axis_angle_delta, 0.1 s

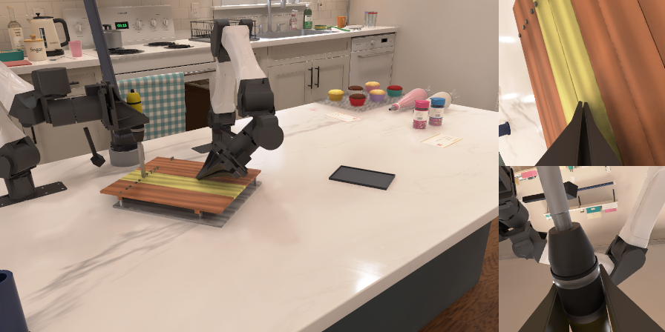R 246 -39 948, 18 98 2, -98 18 0, 32. L 353 45 814, -20 -76 -62, 16 60 -79, 2. Camera 1176 -420 1209, -75 55 -37, 60 80 -3

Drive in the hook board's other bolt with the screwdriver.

right gripper: 2.2
left position: 0.0 0.0 0.0; rotation: 0.99 0.02 -0.13 0.1
